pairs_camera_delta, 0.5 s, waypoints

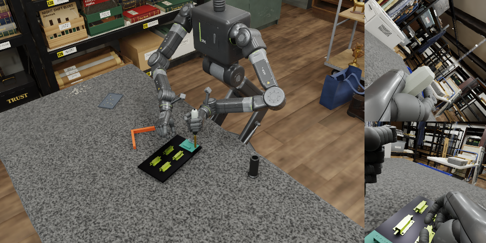R -48 82 1658, 34 93 11, -47 27 -84, 1, tips 18 35 106, 18 59 108, 6 43 74, -10 40 66, -21 39 60. L -5 3 1548, -93 20 -31, -37 -47 81, 0, tips 35 -64 102, 20 -39 66, 6 -38 66, -9 -34 62, -22 -32 59. Base. Camera 1155, -5 -79 -61

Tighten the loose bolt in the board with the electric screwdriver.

R: position x=-1 y=+0 z=+0 rotation rx=-0.1 ry=+0.1 rz=-0.1 grip=-1 thumb thumb_x=+0 thumb_y=+1 thumb_z=-1 index index_x=+0 index_y=-1 index_z=+0 middle middle_x=+0 middle_y=+0 middle_z=+0 ring ring_x=+0 ring_y=+0 ring_z=-1 little little_x=+0 little_y=+0 little_z=+0 | L: position x=+0 y=+3 z=+2 rotation rx=+0.0 ry=-0.1 rz=+0.2 thumb thumb_x=+0 thumb_y=-1 thumb_z=+0 index index_x=+1 index_y=-8 index_z=-8 middle middle_x=+0 middle_y=-9 middle_z=-8 ring ring_x=-1 ring_y=-8 ring_z=-7 little little_x=+1 little_y=-9 little_z=-12 | base forward=+0 left=+0 turn_left=+0.0
